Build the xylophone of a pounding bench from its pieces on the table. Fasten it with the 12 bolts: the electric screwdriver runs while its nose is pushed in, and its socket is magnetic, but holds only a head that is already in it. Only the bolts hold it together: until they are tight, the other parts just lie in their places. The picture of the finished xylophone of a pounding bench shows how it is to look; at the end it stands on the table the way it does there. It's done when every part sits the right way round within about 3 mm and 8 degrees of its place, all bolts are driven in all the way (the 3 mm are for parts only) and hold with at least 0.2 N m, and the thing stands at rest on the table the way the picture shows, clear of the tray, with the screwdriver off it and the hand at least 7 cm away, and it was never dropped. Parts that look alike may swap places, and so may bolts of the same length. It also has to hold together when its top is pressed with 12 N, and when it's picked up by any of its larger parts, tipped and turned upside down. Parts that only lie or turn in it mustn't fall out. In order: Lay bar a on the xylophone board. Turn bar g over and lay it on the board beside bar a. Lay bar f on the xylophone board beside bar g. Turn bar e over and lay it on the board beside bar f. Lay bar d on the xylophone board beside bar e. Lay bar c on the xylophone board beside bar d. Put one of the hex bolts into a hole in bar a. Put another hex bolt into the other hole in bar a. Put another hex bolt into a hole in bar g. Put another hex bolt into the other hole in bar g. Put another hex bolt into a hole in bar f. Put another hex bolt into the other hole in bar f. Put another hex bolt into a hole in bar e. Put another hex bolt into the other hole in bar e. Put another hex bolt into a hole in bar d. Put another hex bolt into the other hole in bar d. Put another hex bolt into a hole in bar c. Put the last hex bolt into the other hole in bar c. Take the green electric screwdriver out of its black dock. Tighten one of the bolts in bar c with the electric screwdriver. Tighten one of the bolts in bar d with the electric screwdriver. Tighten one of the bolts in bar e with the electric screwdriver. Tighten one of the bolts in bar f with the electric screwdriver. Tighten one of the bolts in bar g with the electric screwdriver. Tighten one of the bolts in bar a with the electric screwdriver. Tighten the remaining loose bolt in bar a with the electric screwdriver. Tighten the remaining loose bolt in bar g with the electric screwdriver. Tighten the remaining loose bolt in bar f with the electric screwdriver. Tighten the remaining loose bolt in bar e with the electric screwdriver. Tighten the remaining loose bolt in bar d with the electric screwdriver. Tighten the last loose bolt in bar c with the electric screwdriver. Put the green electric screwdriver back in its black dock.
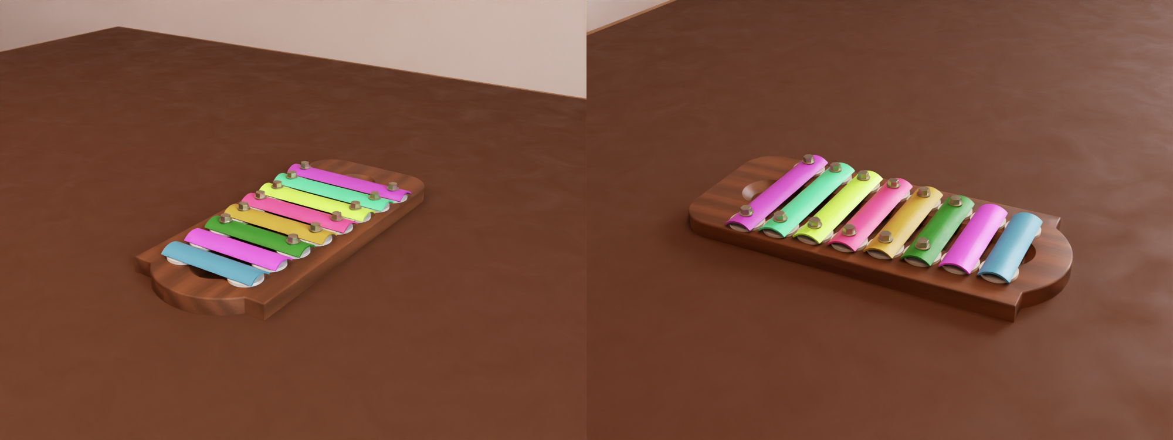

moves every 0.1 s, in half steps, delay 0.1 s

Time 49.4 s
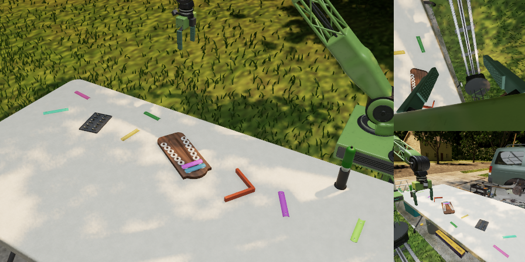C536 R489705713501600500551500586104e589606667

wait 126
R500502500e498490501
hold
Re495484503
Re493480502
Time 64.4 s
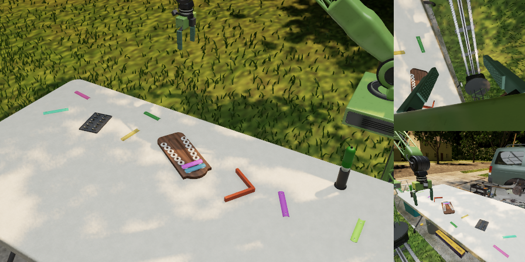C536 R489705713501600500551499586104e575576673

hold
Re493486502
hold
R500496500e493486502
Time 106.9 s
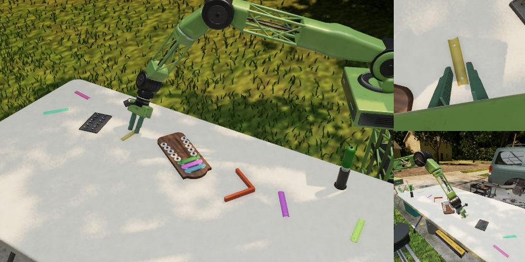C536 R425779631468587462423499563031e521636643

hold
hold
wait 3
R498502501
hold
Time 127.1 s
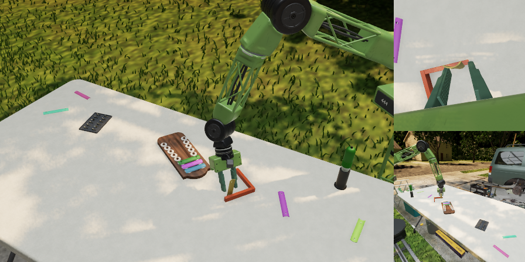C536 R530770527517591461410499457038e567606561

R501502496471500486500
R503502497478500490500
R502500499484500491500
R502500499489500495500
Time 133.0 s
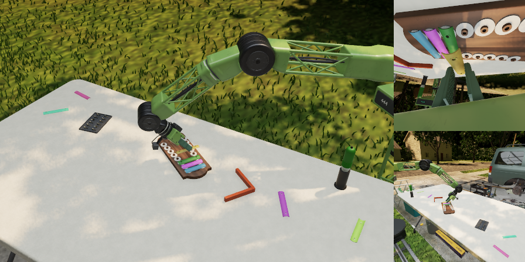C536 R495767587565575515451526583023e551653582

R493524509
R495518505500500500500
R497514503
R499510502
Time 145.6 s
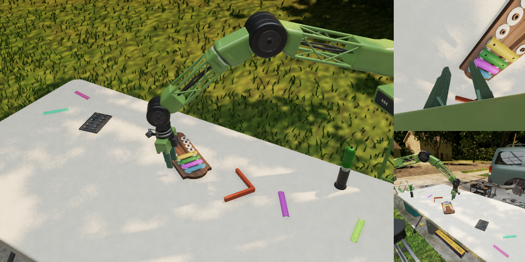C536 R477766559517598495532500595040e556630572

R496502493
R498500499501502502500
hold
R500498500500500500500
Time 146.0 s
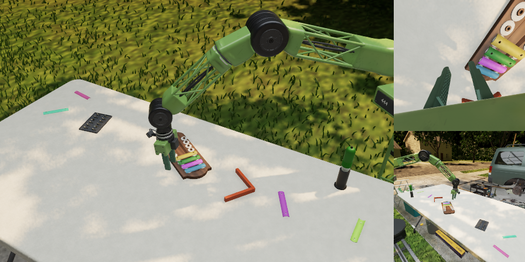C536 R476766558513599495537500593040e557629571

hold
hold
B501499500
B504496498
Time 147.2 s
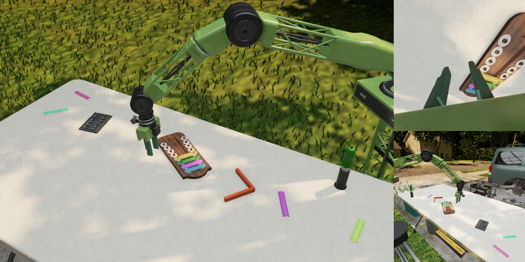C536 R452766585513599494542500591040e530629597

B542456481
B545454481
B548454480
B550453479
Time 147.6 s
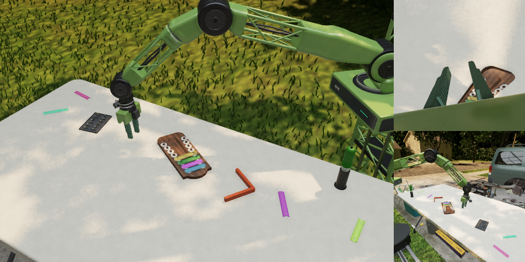C536 R427766615513599493547500588040e505629622

B551453478
B553454478
B553455479
B552456480
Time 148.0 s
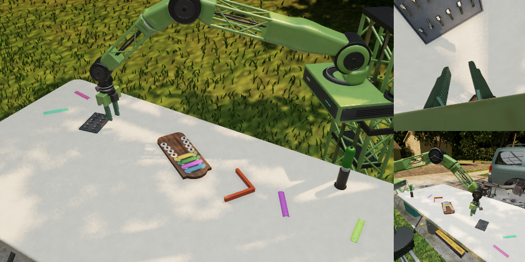C536 R404766644513599493552500585040e485629644

B551459480
B550462480
B548464481
B545468483
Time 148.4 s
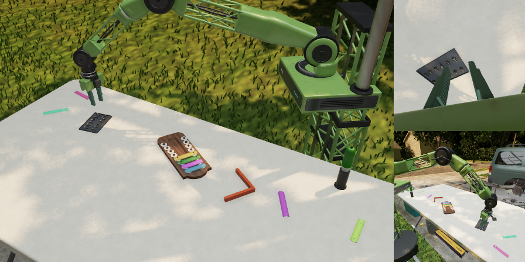C536 R376766679512599492558500582040e455629676

B541471485
B536474487
B532479488
B528483489
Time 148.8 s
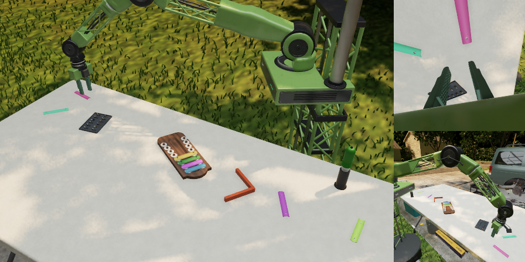C536 R359766703512599491562500579040e439629694

B522486492
B516490494
B509494496
B503497499
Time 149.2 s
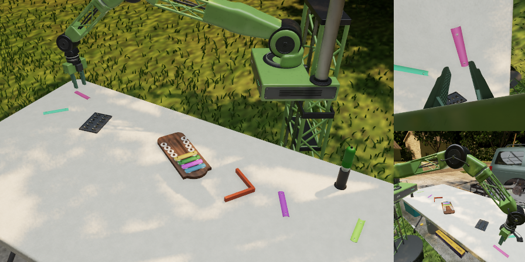C536 R351766714512599491563500577040e432629702

hold
hold
hold
hold
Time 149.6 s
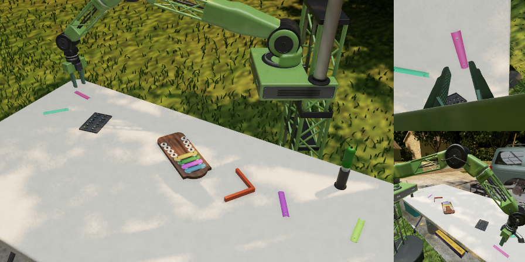C536 R351766714511599491563500577040e432629702

hold
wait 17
R500502500
R504508501495500495500
R508516500491500487500
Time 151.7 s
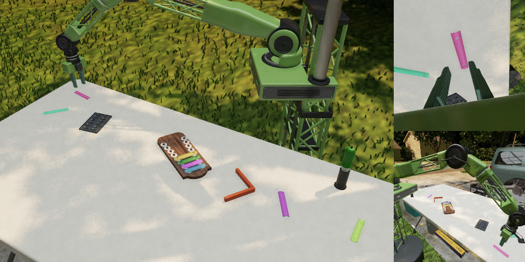C536 R351766714512599490563500577040e431631703

R511526499486500482500
R509528496483500479489
R509530498481500478500
R509530498484500481500
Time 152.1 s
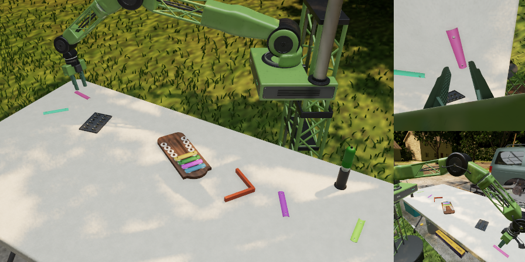C536 R353771714526595480563499577032e429646707

R507526498489500489500
R502520499493500494500
R502516501
R499514502
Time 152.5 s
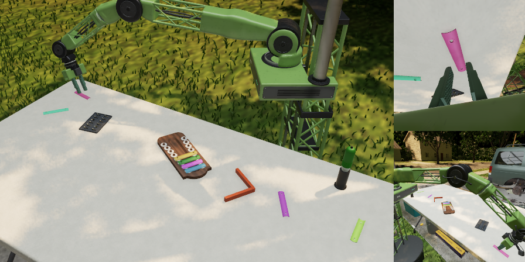C536 R354776713533590473563500578029e428656708

R499508502
R500508500
hold
R500502500
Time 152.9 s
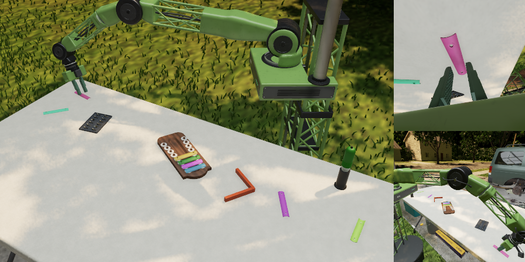C536 R354778714533590473563500577029e427657709

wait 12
R500502500
R499508502
R499514502
R500512500501500498500
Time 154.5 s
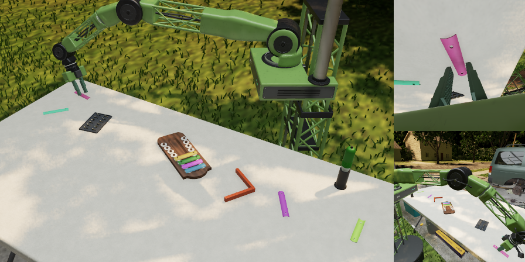C536 R354780714533590473563500577029e427659709

R500508500
R500506500
hold
R502506501
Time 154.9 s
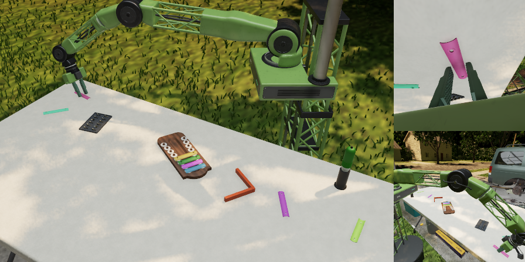C536 R354781714534590473563499577028e427661709

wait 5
R502506501500500500488
hold
hold
hold
hold
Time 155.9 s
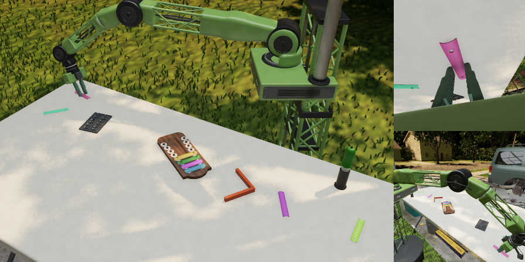C536 R354781714534590473563499577022e427660709

R501504498500500500493
hold
R501504498500500500504
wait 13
R501498498
R500480500
R502454499498496499500
R503430497498490501500
R512426487498484501500
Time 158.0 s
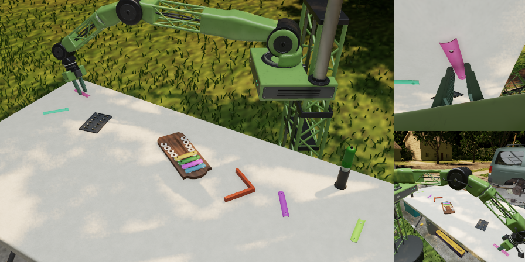C536 R355774714534590473561500579022e428652708

R541440466496482499500
R568460448496480499500
R581478441496478501500
R587490439496478501500
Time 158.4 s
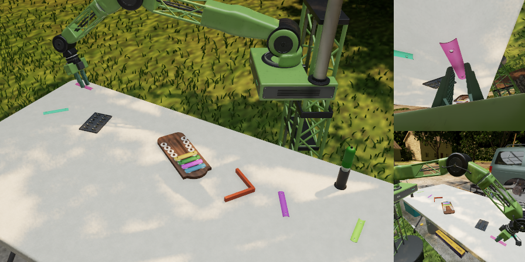C536 R363764707537590476551502586022e430636704

R591496440496478499500
R589494440496478499500
R586496437496480499500
R584500436496480499500
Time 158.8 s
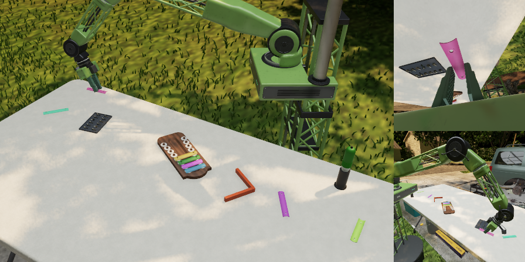C536 R382762694539589479536506593022e434619695

R584498436496478499500
R586496437494478500500
R586494437494478500500
R585496439496480499500
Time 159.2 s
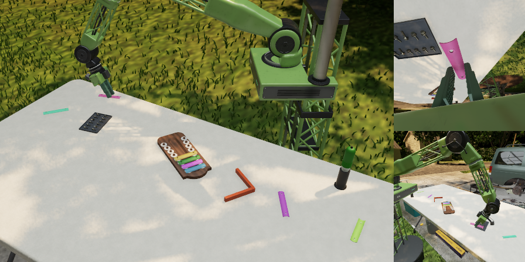C536 R404762678542589483519510598022e438605682

R582498436496480499500
R580498437496478501500
R583496440496478501500
R583496440496480499500
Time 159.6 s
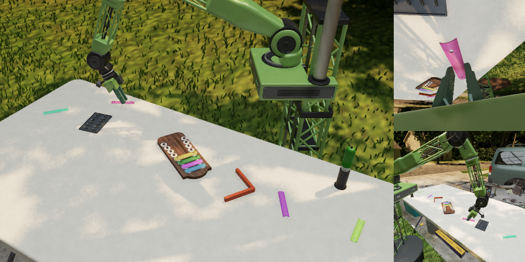C536 R420761666544589487505512599022e440599672

R582496438496480499500
R582500436496480501500
R582500438496480501500
R578500443496480499500
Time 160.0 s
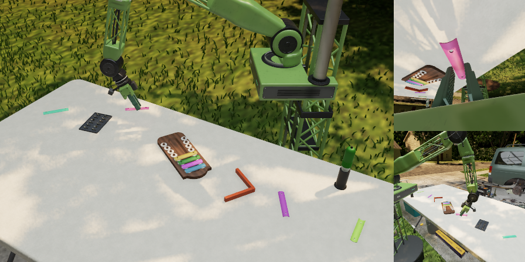C536 R438761652545589492489515598022e444593659

R567500452496482499500
R556498464496486499500
R540498474498490499500
R526500482498494499500
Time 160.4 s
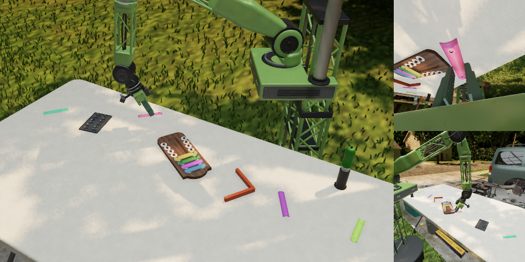C536 R454761640546589496475518595022e447590645

R511500491
hold
R500500500500500500500
hold
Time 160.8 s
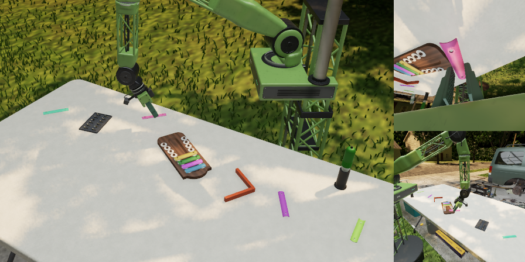C536 R456761638546589496473518594022e447590644

hold
B493505509
B481512524
B468520539
B461526548
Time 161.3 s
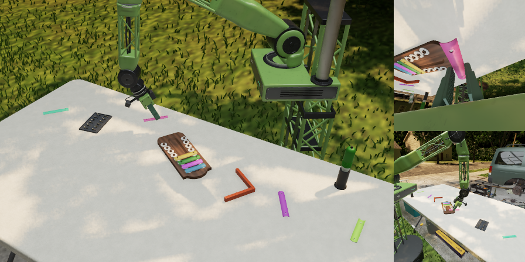C536 R463761628547588498468519593022e457590628

B461527548
B468524541
B480517527
B493507511
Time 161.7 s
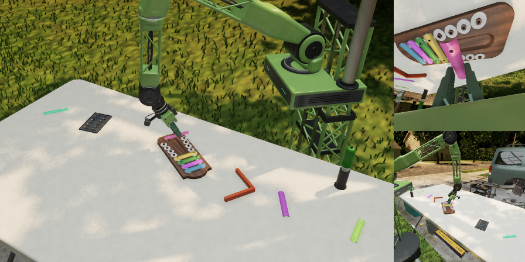C536 R487761598546589505456518588022e478590600

hold
hold
hold
hold
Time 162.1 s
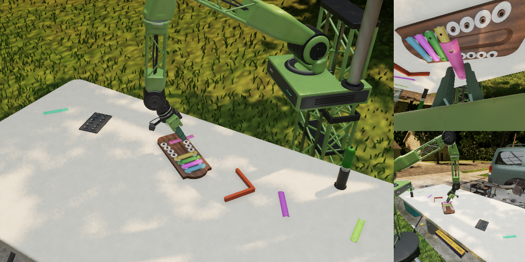C536 R488761596546589505455519588022e478590600

hold
hold
hold
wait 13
R500510500
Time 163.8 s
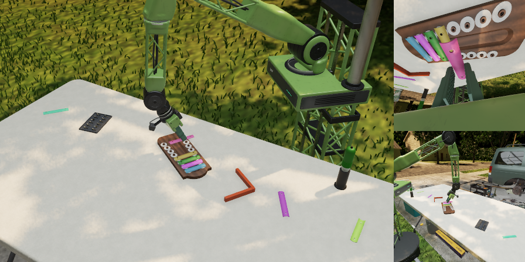C536 R488761596546589505455518588022e478590600

R502528499
R503540497
R504540495499498502500
R503532497
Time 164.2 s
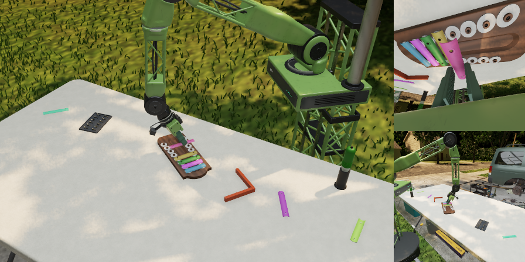C536 R489768595546589505455518587022e475596597

R500526500
R499518502
R502512501
R502508499
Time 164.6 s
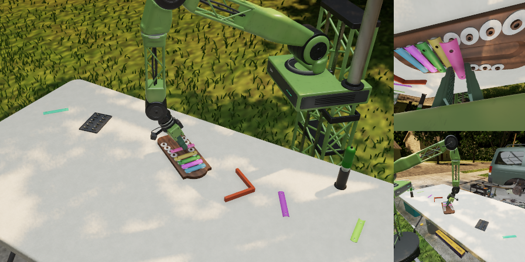C536 R489773595546589505454518587022e473600597

R500506500
R500504500
R500504500
hold
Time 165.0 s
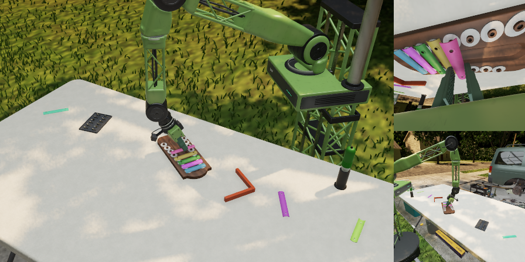C536 R489774595546589505454518587022e473602596

hold
hold
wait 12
R500506500498500499500
R500510500
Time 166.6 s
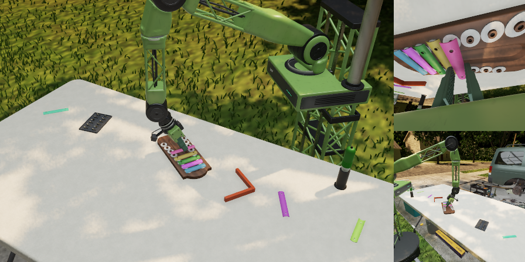C536 R489774595546589505454519587022e473602596

R499510498
R499508498
R500506500
R499504502
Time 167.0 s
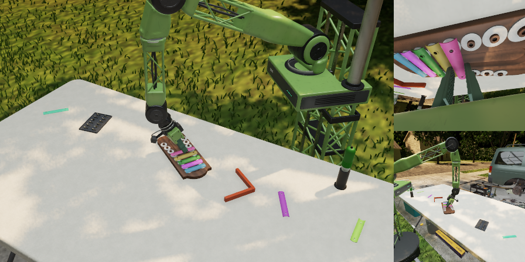C536 R489776595546589504454519587022e472604596

hold
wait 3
R500500500500500500514
R500500500500500500505
hold
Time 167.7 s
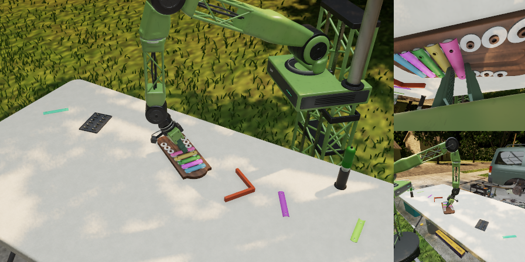C536 R489777595546589504454519587028e472604596

hold
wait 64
R500484500
R499466498499496502513
R480454497498490506500
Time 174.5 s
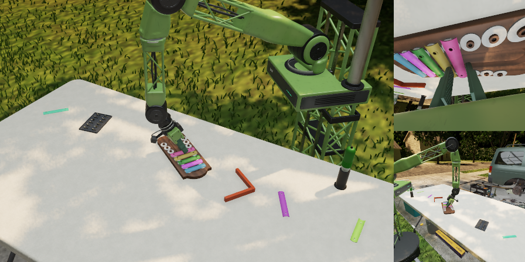C536 R489775595546589504454519587028e472603596

R458454495498484508500
R430470489497478510500
R409488483497476512500
R399498482496476513500
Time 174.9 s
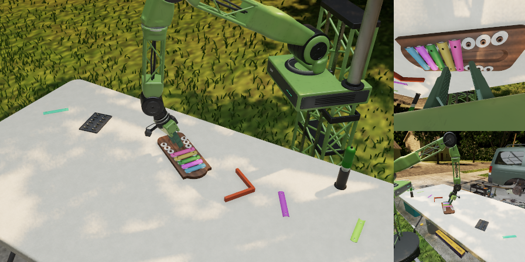C536 R477766593538592509441517579041e477594597

R398500486496474513500
R396500486496474513500
R392502485498476514500
R394502485498476514500
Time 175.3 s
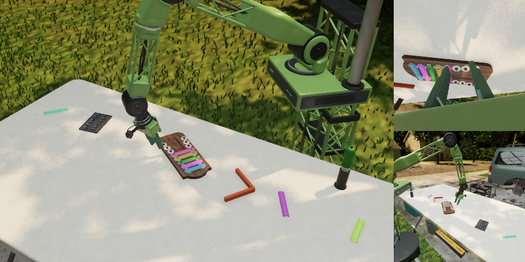C536 R456766590529595512427514567041e476596597

R396502486496474515500
R396500486496474515500
R399498489496476513500
R410500488497478512500
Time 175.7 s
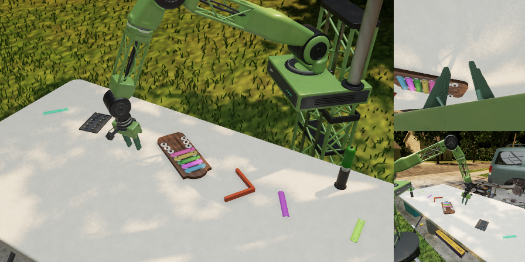C536 R430765587515598514414506550041e472602598

R421502486497480512500
R441502490499484510500
R460504495500490508500
R478502498
